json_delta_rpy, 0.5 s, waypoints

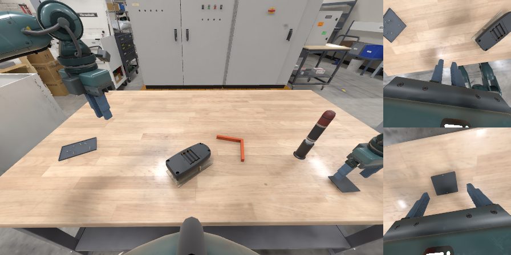R 394 -562 828, 0 0 -100, -9 100 0, 92. L 451 250 1046, 0 0 -100, -38 -93 0, 19. Base. Head 0 39. Camera 115 0 1266, 78 0 -63, 0 -100 0

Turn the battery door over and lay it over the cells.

{"right": {"position": {"x": -1.5, "y": -4.9, "z": -47.9}, "rotation": {"roll": 0.5, "pitch": 0.0, "yaw": -0.5}}, "base": {"forward": 0.1, "left": -0.1, "turn_left": 0.0}}
